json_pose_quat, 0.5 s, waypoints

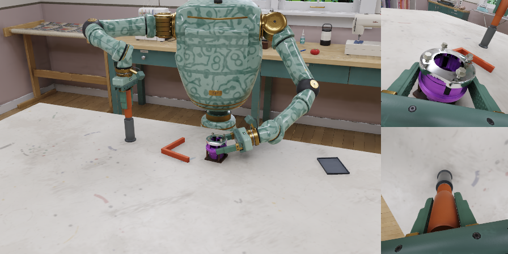R 422 -324 159, -1 0 -100, 97 -23 -1, 34. L 527 49 50, 25 -94 -21, -97 -26 0, 80. Base. Camera 1846 183 705, -90 -16 -40, -17 99 -1
{"right": {"position": [0.422, -0.324, 0.159], "rotation": [0.003, -0.783, -0.622, 0.003], "gripper": 0.034}, "left": {"position": [0.527, 0.049, 0.050], "rotation": [0.383, 0.617, -0.473, 0.499], "gripper": 0.080}, "base": [0.000, 0.000, 0.000]}

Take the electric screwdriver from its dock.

{"right": {"position": [0.422, -0.324, 0.158], "rotation": [0.003, -0.783, -0.622, 0.002], "gripper": 0.001}, "left": {"position": [0.526, 0.049, 0.050], "rotation": [0.382, 0.617, -0.473, 0.500], "gripper": 0.068}}
